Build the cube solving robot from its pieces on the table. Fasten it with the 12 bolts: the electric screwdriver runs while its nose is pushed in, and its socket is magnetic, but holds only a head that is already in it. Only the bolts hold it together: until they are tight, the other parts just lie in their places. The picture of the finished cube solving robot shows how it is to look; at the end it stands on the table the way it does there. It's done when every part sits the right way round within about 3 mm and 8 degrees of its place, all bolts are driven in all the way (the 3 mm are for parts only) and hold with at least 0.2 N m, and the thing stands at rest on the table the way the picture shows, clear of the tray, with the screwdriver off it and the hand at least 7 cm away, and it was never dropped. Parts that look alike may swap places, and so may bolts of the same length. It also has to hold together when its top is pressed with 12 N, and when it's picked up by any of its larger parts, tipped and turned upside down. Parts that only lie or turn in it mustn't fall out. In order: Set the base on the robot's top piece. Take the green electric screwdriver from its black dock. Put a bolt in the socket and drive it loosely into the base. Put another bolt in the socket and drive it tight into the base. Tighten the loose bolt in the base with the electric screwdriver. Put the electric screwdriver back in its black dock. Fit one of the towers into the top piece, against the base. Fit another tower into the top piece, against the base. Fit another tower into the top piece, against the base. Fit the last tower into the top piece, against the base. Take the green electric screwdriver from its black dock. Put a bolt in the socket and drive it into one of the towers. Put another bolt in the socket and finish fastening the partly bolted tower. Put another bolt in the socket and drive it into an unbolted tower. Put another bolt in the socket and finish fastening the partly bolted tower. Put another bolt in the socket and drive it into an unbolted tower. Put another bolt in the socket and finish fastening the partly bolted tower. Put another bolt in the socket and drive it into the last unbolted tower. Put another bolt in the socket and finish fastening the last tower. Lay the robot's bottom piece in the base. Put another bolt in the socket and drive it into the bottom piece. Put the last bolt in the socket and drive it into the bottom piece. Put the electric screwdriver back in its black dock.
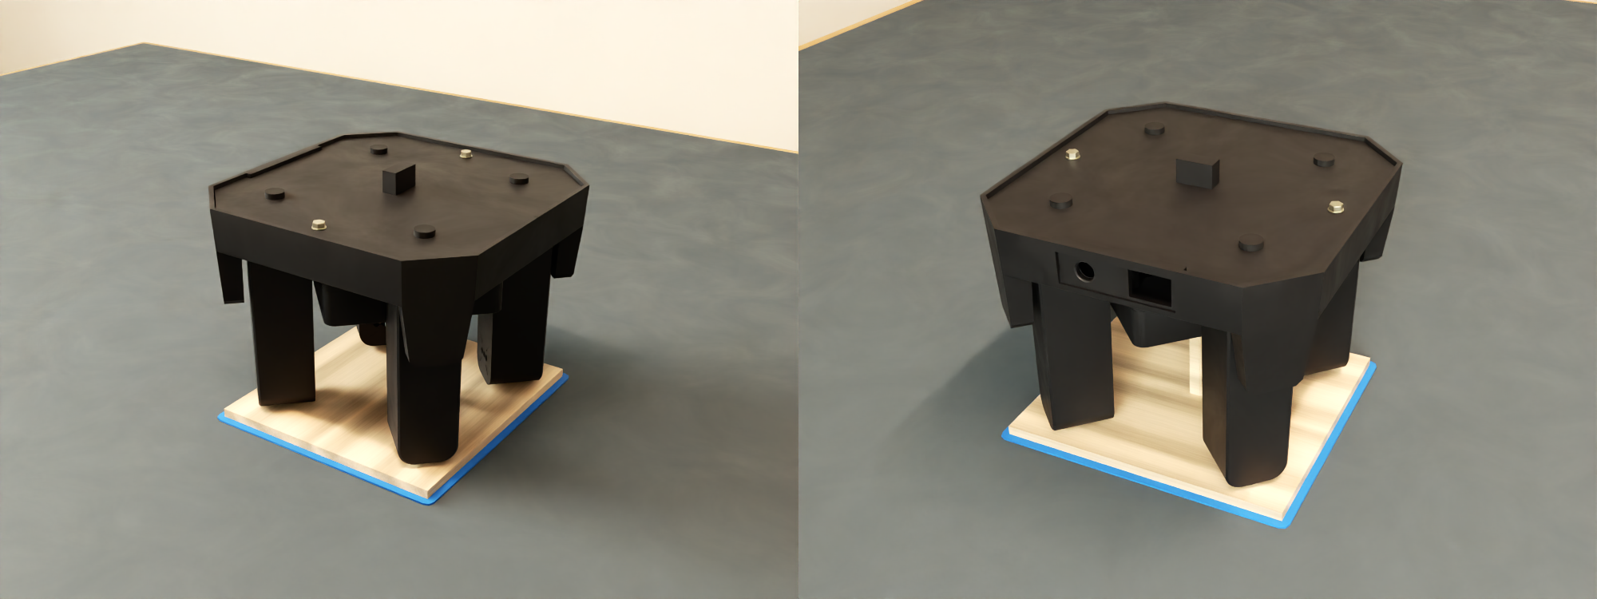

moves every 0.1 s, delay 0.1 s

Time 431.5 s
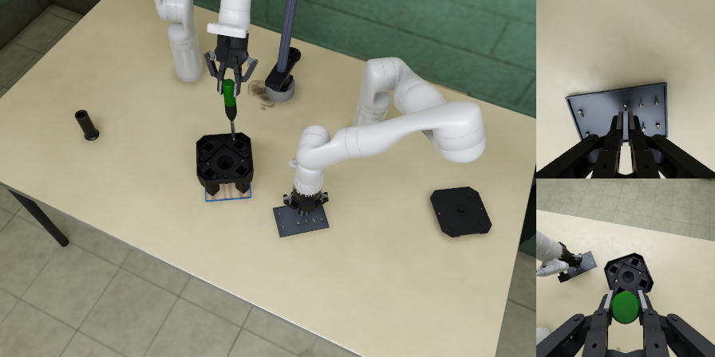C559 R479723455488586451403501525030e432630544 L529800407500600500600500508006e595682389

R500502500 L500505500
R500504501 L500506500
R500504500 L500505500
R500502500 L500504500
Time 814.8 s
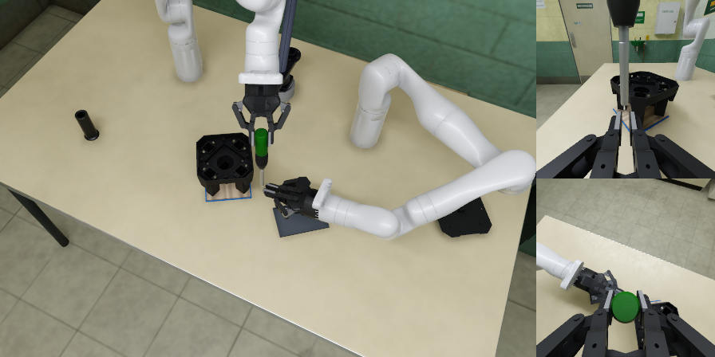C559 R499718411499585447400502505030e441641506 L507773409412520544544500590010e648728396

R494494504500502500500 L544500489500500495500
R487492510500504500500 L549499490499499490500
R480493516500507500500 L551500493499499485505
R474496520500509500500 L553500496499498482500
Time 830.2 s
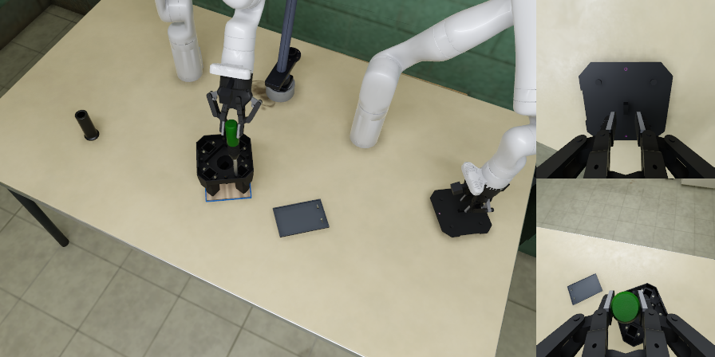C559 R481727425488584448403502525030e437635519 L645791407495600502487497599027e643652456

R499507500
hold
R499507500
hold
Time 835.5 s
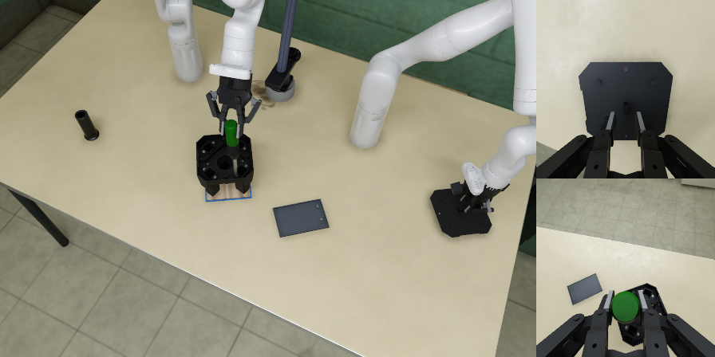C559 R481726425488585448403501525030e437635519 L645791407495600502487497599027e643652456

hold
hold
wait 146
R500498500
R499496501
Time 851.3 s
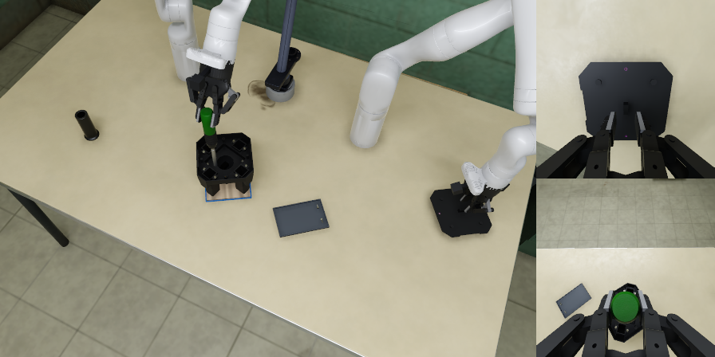C559 R463720429475585453413502549030e435633527 L646791407495600502487497599027e643652456

R486511503500505501500
R494508501
R498505501
R500501500
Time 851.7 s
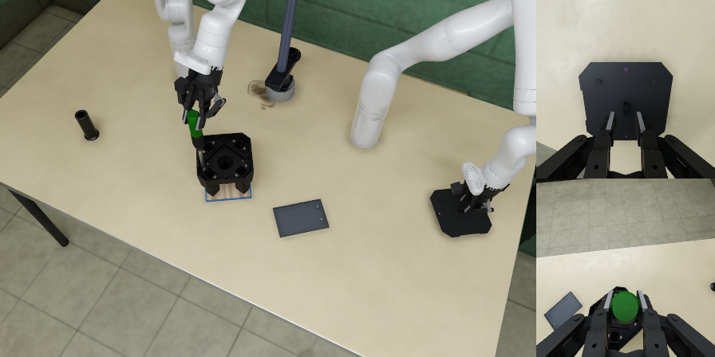C559 R457724430472585455416501555030e435633526 L645791407495600502487497599027e643652456

R500501500
hold
hold
hold
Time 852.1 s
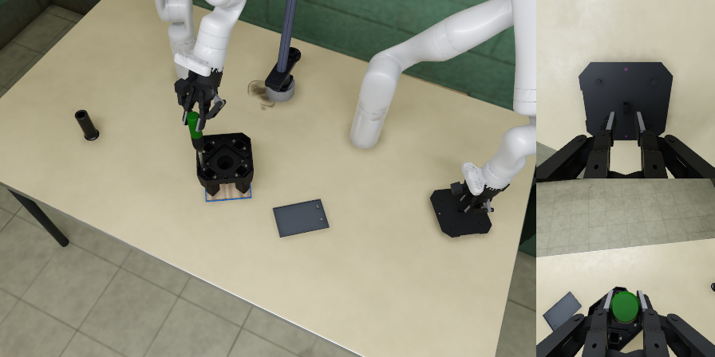C559 R457725430472585455416501555030e435633526 L645791407495600502487497599027e643652456

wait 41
R501500500
hold
R501501500
R501502500
R501503500
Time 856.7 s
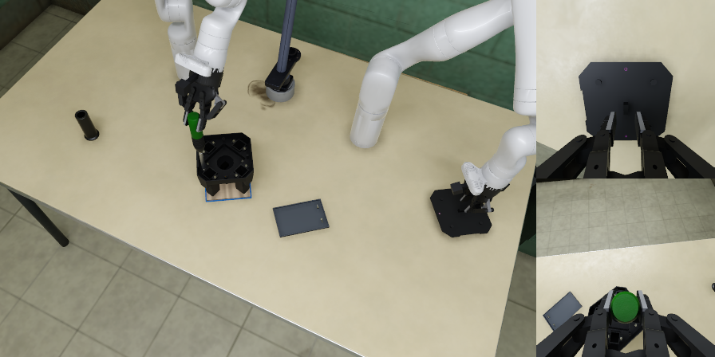C559 R458726430472585455416501555030e435634525 L645791407495600502487497599027e643652456

R501503500
hold
R500500500
hold
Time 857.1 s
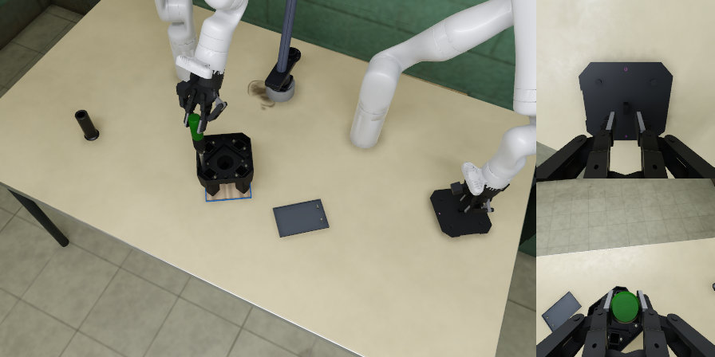C559 R458727430471585455416501555030e435634525 L645791407495600502487497599027e643652456

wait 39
R500500500
R500502500
R500505500
R500506500
R500507500
R500507500
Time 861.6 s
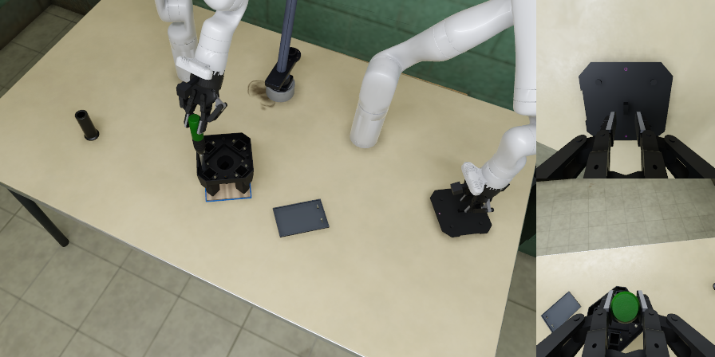C559 R458728430471585455416501555030e435634524 L645791407495600502487497599027e643652456

R500506500
hold
R500506500
R500507500
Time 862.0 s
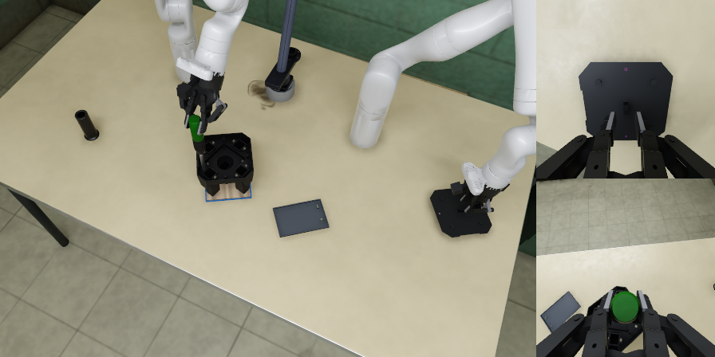C559 R458728430471585455416501555030e435634524 L645791407495600502487497599027e643652456

hold
hold
R500507500
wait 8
R500506500
R500505500
R500503500
R500501500
R500498501
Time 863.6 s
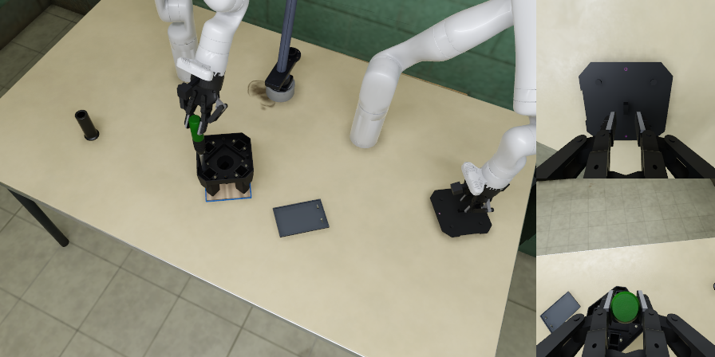C559 R458728430471585455416501555030e436634524 L645791407495600502487497599027e643652456

R500494501
R500493501
hold
R500496500500500499500
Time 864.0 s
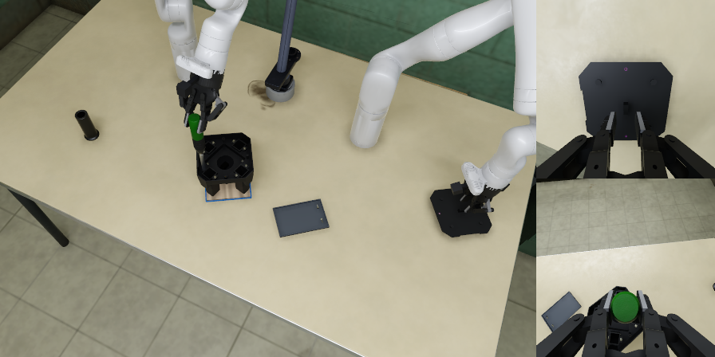C559 R458725430472585455416501555030e435633526 L645791407495600502487497599027e643652456

hold
hold
hold
hold
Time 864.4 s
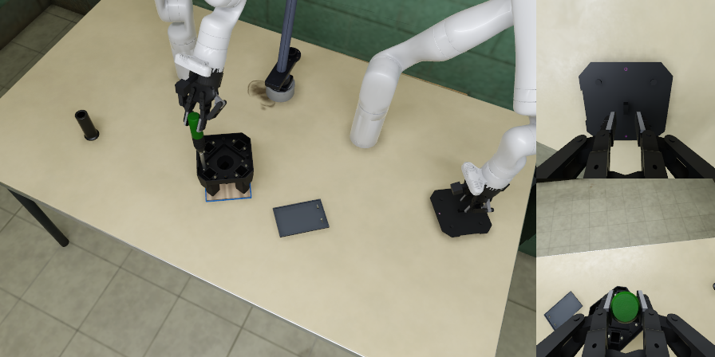C559 R458725430472585455416502555030e435633526 L645791407495600502487497599027e643652456

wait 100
R501498500 L500502500
R501496500 L500505500
R501494500 L500509501
R500493500 L500513500499500500494
R500493500 L499515501
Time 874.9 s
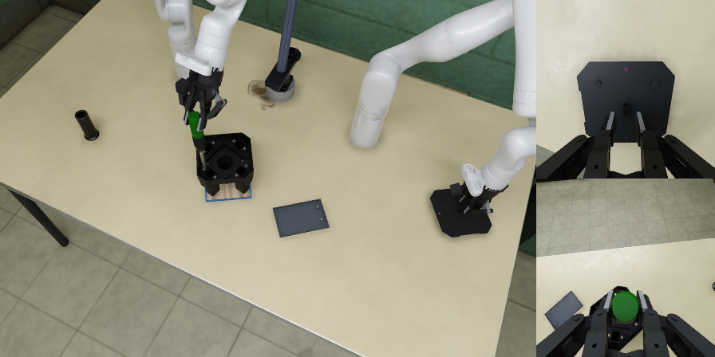C559 R458724430472585455416502555030e435633526 L646793407495600502486497599027e645653454

R499494500 L498513501500500500500
L499509501
R500498499 L500505500
hold
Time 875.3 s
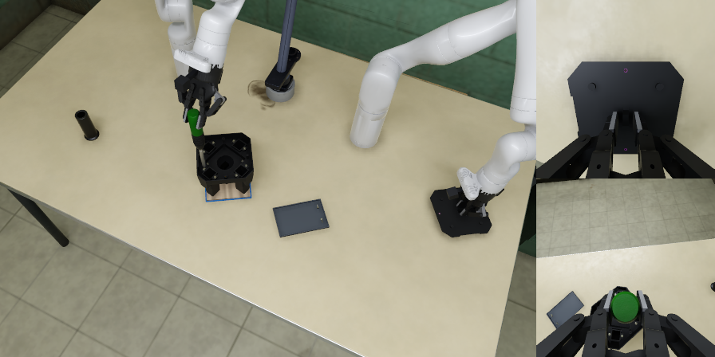C559 R458722430472585455416502555030e435633527 L645798407495600502486497599021e646656451

hold
hold
L501500500500500500479
hold
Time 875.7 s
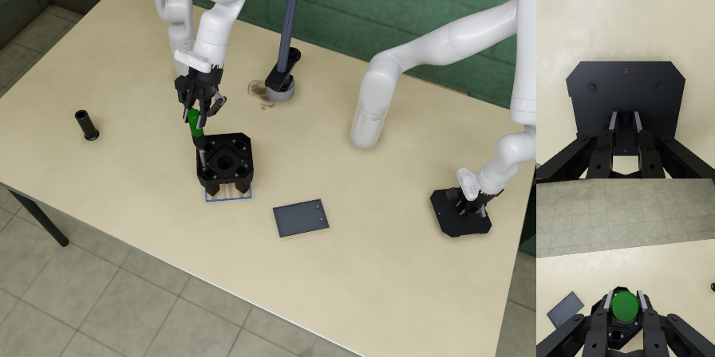C559 R458722430472585455416502555030e435633527 L645799407495600502486497599018e646655451

L500500500
hold
hold
hold
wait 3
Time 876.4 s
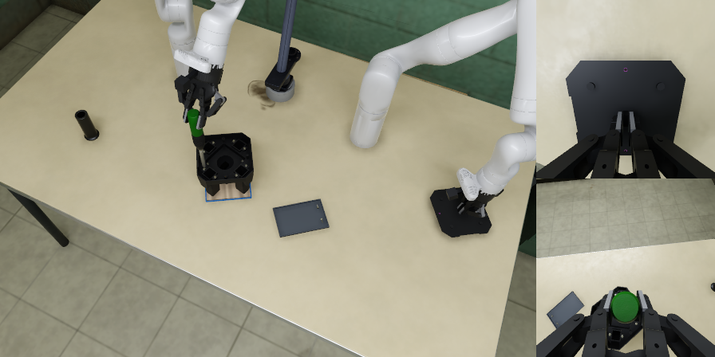C559 R458722430472585455416502555030e435633527 L645799407495600502486497599007e646656451

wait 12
R499498501 L500499500
R495494503 L500495499
R489491506 L498488497
R479490510 L494479493
R468493515 L488472490
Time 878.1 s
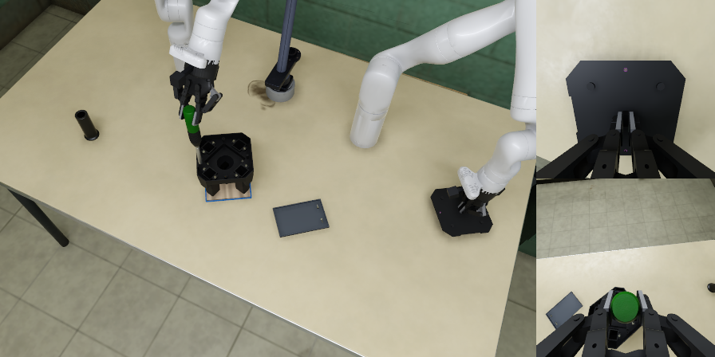C559 R453720432472585455416502555030e434632532 L644794405495600502486497599007e644653453

R457497521 L480466487
R453502525 L471464487
R450505526 L464466488
R452506524 L460470491
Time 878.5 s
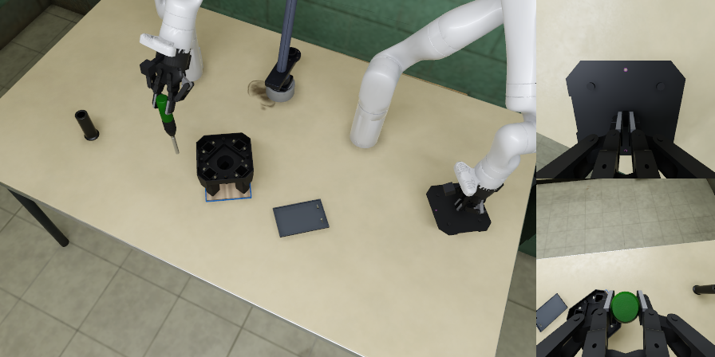C559 R434720442472585455416502554030e434630551 L633779400495600502486498599007e632645455

R457506522 L457473494
R466504518 L456474496
R478501513 L455476499
R488499507 L453478501
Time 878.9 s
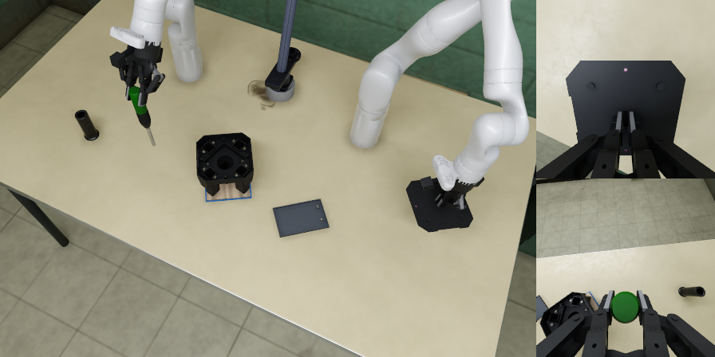C559 R419723450473585454416502554030e437630561 L614767398496600502486498599007e619638458

R495498503 L451480502e476490507
L450481501500502501500
L451481502500504501500
L451482503499508500500
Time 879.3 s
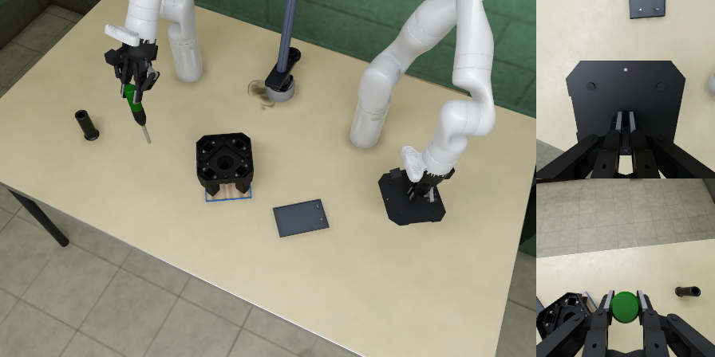C559 R417722451472585455416502555030e438630562 L592759399495600502489498599007e608634461

L452484504499513500500
L451485505499517501500
L450485506499520501500
L449486507499523500500
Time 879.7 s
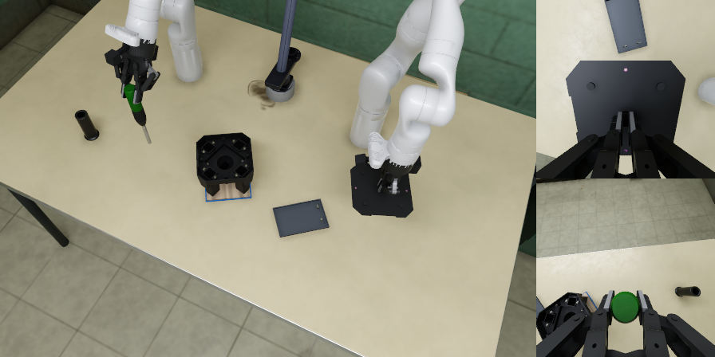C559 R417722450472585455416502555030e437630562 L571752401496600501513500599007e601633463

L449489508499523500500e497501490
L450491508498523500500
L450491509499524500500
L449491510499524500500
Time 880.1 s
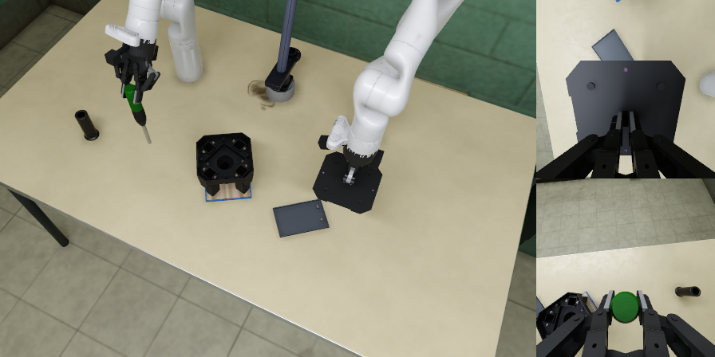C559 R417722450472585455416502555030e437630562 L549748405497600500547502588007e599633457

L449491510499523501500
L450493510498523500500
L449495512498524500500
L448496513498524500500
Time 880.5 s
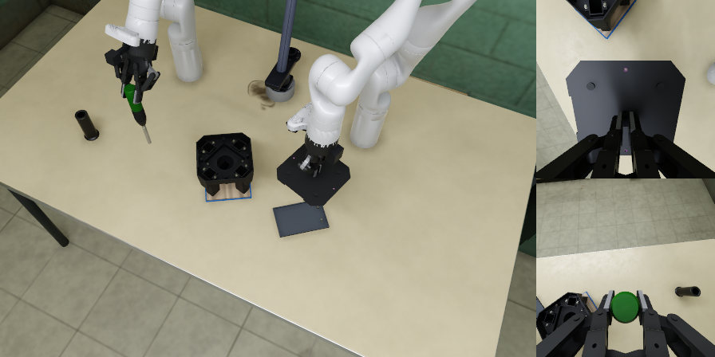C559 R417722450472585455416502555030e437630562 L527744409497600499575503566007e594636445

L449496514498523500500
L449497514498523500500
L449499515499523499500e465516466
L450502517499522499500
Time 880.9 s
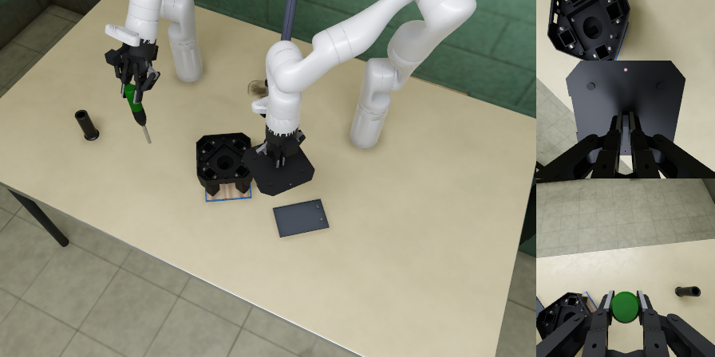C559 R417722450472585455416502555030e437630562 L504743415497600498593503536007e581642430

L451504521499520500500
L453507523498517500500
L455512523499512500500
L459517524499507500500
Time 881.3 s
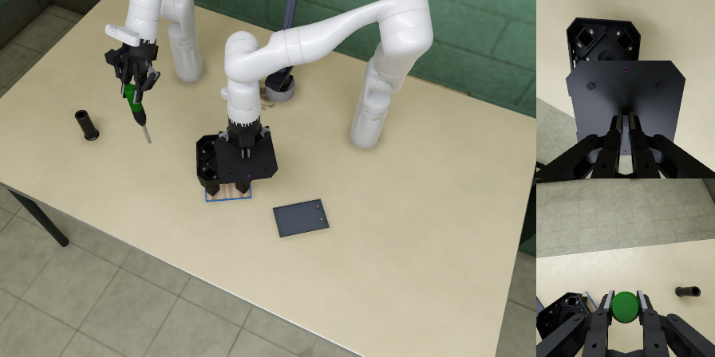C559 R417722450472585455416502555030e437630562 L481748426498600498599502511007e561649423

L468522527
L476526529499501501500
L486530525
L494529520e485509497
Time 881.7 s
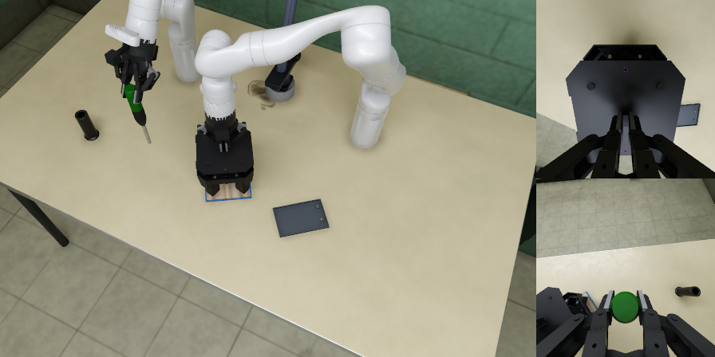C559 R417722450472585455416502555030e437630562 L473758437498600497600502509007e546654423

L499523511
L500516506501500501500
L501510502
L501505500
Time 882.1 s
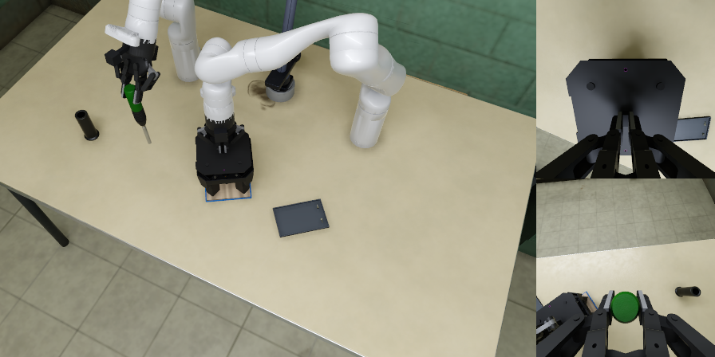C559 R417722450472585455416502555030e437630562 L472766440497600497600503509007e543656421

hold
L501501499
hold
hold
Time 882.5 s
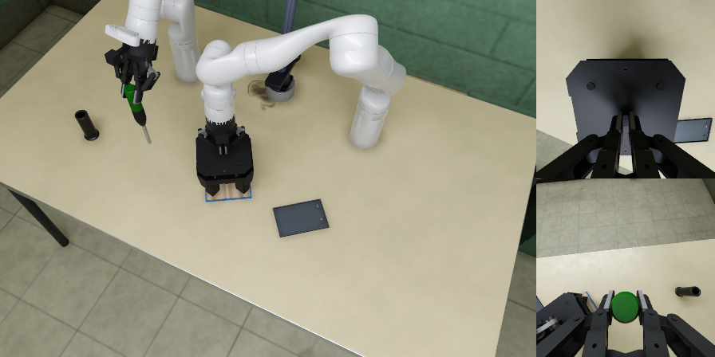C559 R417722450472585455416502555030e437630562 L472766440497600497600503509007e544656421

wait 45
L500501500
L500502500
L499505500
L499507500
L500507500
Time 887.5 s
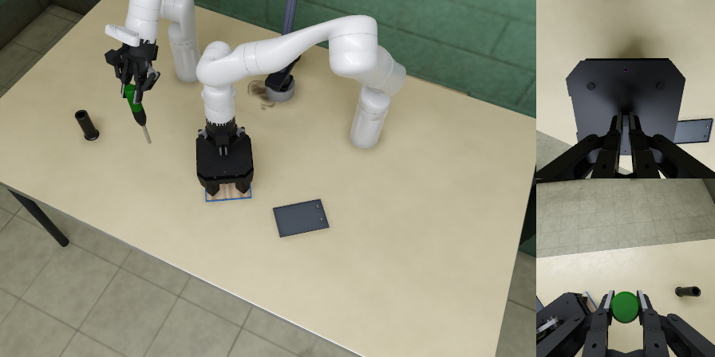C559 R417722450472585455416502555030e438630562 L472768440497600497600503509007e543657421

L500505500
L500504500
L500503500
hold
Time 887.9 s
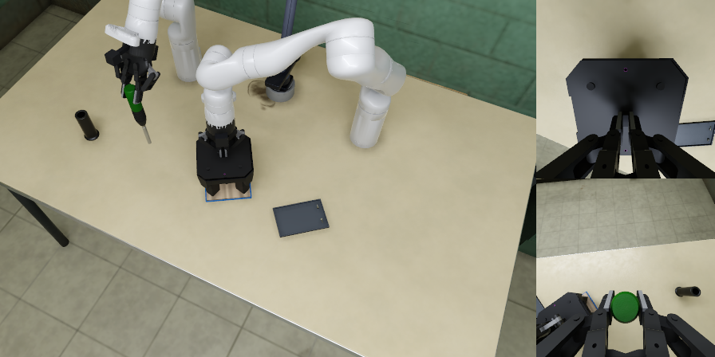C559 R417722450472585455416502555030e438630562 L472770440497600497600503509007e542658420

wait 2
L501500501
L502500501
L502500501
L501501501501500499500
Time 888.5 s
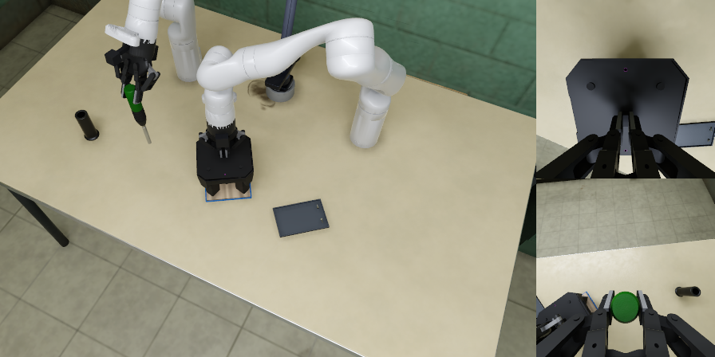C559 R417722450472585455416502555030e438630562 L473771440497600497600503509007e542657420

L500502501
L500503500502500498500
L500503500
L500502500501500499500
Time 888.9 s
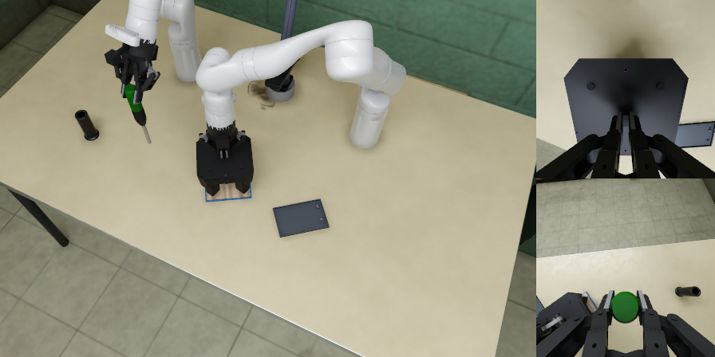C559 R417722450472585455416502555030e438630562 L473771440499600499600501509007e541659419

L499501499
hold
hold
L500500500500500500500
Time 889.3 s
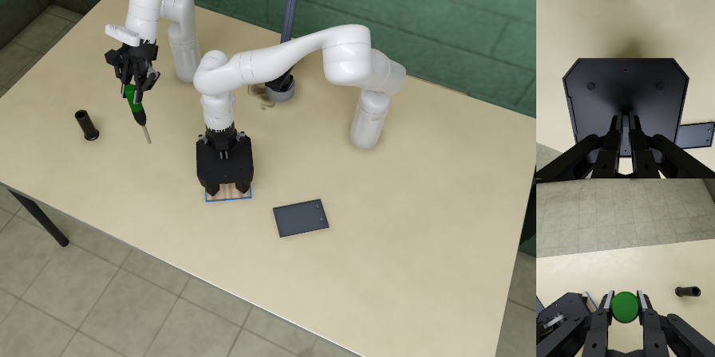C559 R417722450472585455416502555030e438630562 L472772440500600500600500509007e541660419

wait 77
L500500500500500500514
L500500500500500500513
hold
hold
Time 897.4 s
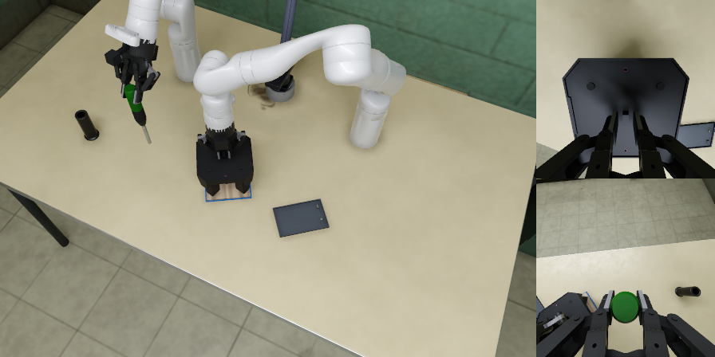C559 R417722450472585455416502555030e438630562 L472772440500600500600500509020e541660419

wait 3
L500498500
L500494500
L502486499
L505480497
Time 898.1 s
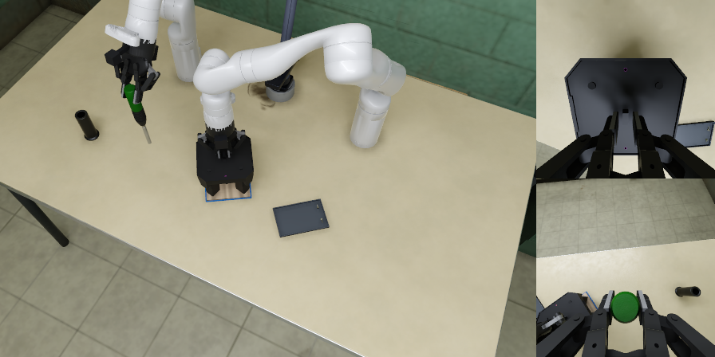C559 R417722450472585455416502555030e438630562 L473768439500600500600500509020e542658419

L512477492
L520477487500499500497
L531483482
L538491479500498500500
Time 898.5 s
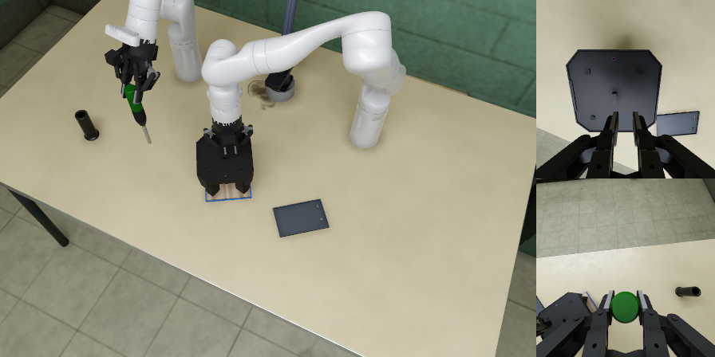C559 R417722450472585455416502555030e438630562 L481760434499600499600501509018e554652421

L542501477
L542506477501498500494
L544511476501497499500e537496495
L544514477500497499500
